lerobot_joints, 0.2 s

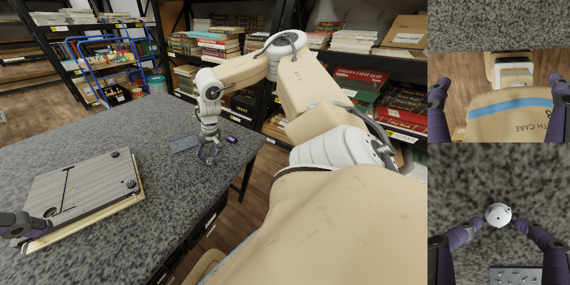R joints 124 52 -130 112 -69 11 78, 366 -375 800, 0 0 -100, 38 92 0, 41, tips 0 -29 146, 0 29 147. L joints 154 8 -94 100 -84 59 -87, 268 91 1084, 0 0 -100, 0 -100 0, 126, tips 0 75 146, 0 -74 147. Torso joints 378. Base. Head -50 42. Camera 88 -66 1254, 48 -57 -67, -77 -64 0
{"right_j1.pos": 123.5, "right_j2.pos": 51.5, "right_j3.pos": -130.5, "right_j4.pos": 111.7, "right_j5.pos": -68.5, "right_j6.pos": 10.8, "right_j7.pos": 78.3, "right_grip.pos": 33, "right_thumb_x.pos": 0.0, "right_thumb_y.pos": -29.5, "right_thumb_z.pos": 146.1, "right_index_x.pos": 0.0, "right_index_y.pos": 28.6, "right_index_z.pos": 146.5, "left_j1.pos": 153.8, "left_j2.pos": 8.4, "left_j3.pos": -93.7, "left_j4.pos": 99.7, "left_j5.pos": -83.9, "left_j6.pos": 59.4, "left_j7.pos": -87.2, "left_grip.pos": 100, "left_thumb_x.pos": 0.0, "left_thumb_y.pos": 74.6, "left_thumb_z.pos": 146.0, "left_index_x.pos": 0.0, "left_index_y.pos": -74.0, "left_index_z.pos": 146.6, "t1.pos": 378.1, "forward.pos": 0.0, "left.pos": 0.0, "turn_left.pos": 0.0, "pan.pos": -50.1, "tilt.pos": 41.9}

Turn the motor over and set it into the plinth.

{"right_j1.pos": 121.4, "right_j2.pos": 51.7, "right_j3.pos": -130.6, "right_j4.pos": 111.6, "right_j5.pos": -67.2, "right_j6.pos": 8.9, "right_j7.pos": 78.2, "right_grip.pos": 33, "right_thumb_x.pos": 0.0, "right_thumb_y.pos": -29.2, "right_thumb_z.pos": 146.1, "right_index_x.pos": 0.0, "right_index_y.pos": 28.8, "right_index_z.pos": 146.2, "left_j1.pos": 153.9, "left_j2.pos": 8.4, "left_j3.pos": -93.7, "left_j4.pos": 99.7, "left_j5.pos": -84.0, "left_j6.pos": 59.4, "left_j7.pos": -87.3, "left_grip.pos": 100, "left_thumb_x.pos": 0.0, "left_thumb_y.pos": 74.6, "left_thumb_z.pos": 146.0, "left_index_x.pos": 0.0, "left_index_y.pos": -74.0, "left_index_z.pos": 146.6, "t1.pos": 378.1, "forward.pos": 0.0, "left.pos": 0.0, "turn_left.pos": 0.0, "pan.pos": -50.1, "tilt.pos": 41.9}
